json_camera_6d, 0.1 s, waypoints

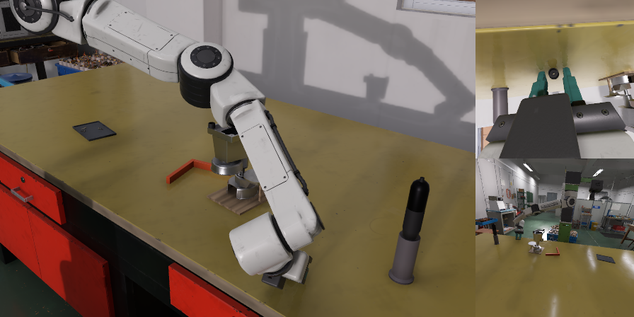R 108 216 877, 34 38 86, -87 -22 44, 30. Base. Camera 1346, 2 -90 -43
{"arm": {"position": [0.108, 0.216, 0.877], "rotation": [-0.355, 0.898, -0.261, -0.871, -0.216, 0.441], "gripper": 0.030}, "base": [0.000, 0.000, 0.000]}

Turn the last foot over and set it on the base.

{"arm": {"position": [0.108, 0.216, 0.877], "rotation": [-0.350, 0.899, -0.263, -0.875, -0.214, 0.434], "gripper": 0.011}, "base": [0.000, 0.001, 0.000]}
